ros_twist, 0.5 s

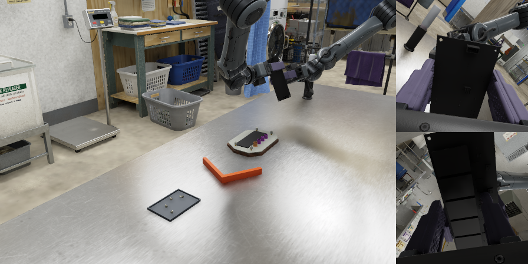R 370 75 178, 0 100 -1, -86 1 50, 46. L 379 95 217, 0 -100 1, -86 0 51, 66. Base. Camera -501 1130 513, 73 -56 -39, -61 -80 0

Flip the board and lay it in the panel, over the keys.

right_twist: {linear: {x: -0.001, y: -0.060, z: -0.002}, angular: {x: -0.06, y: 0.01, z: 0.00}}
right_gripper: {position: 0.046}
left_twist: {linear: {x: -0.005, y: 0.057, z: -0.010}, angular: {x: 0.17, y: -0.02, z: 0.00}}
left_gripper: {position: 0.056}
cmd_vel: {linear: {x: 0.000, y: 0.000}, angular: {z: 0.000}}
